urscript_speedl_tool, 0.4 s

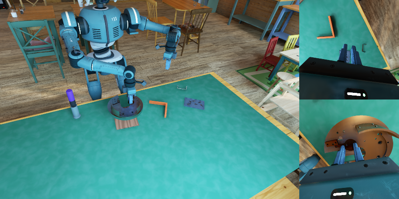R -80 754 844, 0 100 0, 30 0 -95, 26. L 160 625 1057, 0 100 0, 42 0 91, 13. Base. Camera 876, 4 66 75, 100 -6 0

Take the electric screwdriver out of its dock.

speedl(in_tool([0.000, 0.002, -0.025, 0.00, 0.00, 0.00]), a=5) # right
rq_move(195) # right
speedl(in_tool([0.000, 0.000, 0.000, 0.00, 0.00, 0.00]), a=5) # left
rq_move(224) # left
set_base([0.000, 0.000, 0.000])
